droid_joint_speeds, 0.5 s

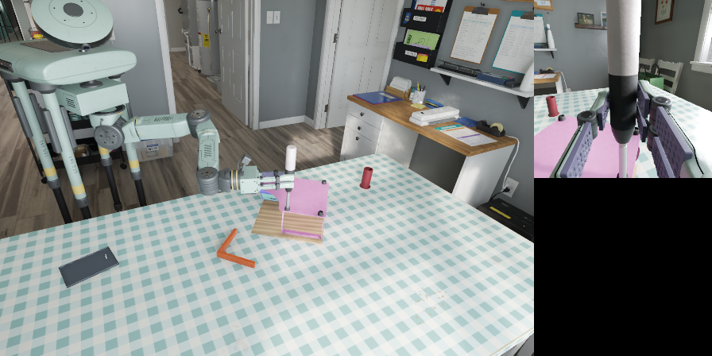R joints -38 99 99 88 -6 -86 81, 985 97 248, 79 61 5, 61 -80 1, 30. Torso joints 573. Base. Camera 1407 -671 777, -46 72 -52, 83 56 3

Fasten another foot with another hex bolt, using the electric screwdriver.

[-0.02, -0.25, -0.31, -0.01, 0.24, -0.01, 0.30, 1.00, -0.024, 0.000, 0.000, 0.000]
